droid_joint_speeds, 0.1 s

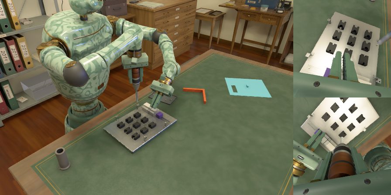R joints 108 31 -77 107 -128 130 78, 468 -112 248, 1 0 -100, -74 -67 -1, 38. L joints 96 16 -102 74 -60 50 -79, 546 -79 101, -12 -75 -65, -99 16 0, 6. Torso joints 237. Base. Camera 930 -903 775, -38 73 -57, 89 45 -1

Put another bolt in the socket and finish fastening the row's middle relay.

[-0.04, 0.59, -0.16, 0.15, 0.08, -0.21, -0.76, 0.75, 0.00, -0.80, -0.14, -1.08, -0.12, 0.46, -0.20, 0.93, 0.000, 0.000, 0.000, 0.00]
